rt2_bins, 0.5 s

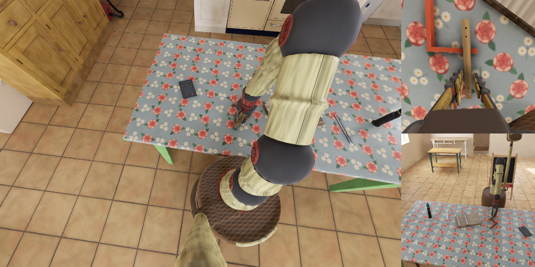R 391 -204 800, 5 -8 -100, -87 -48 0, 27. Base. Camera 32 170 1623, 38 -13 -91, -31 -95 0

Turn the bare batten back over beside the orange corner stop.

0 128 129 128 128 128 128 210 128 128 128
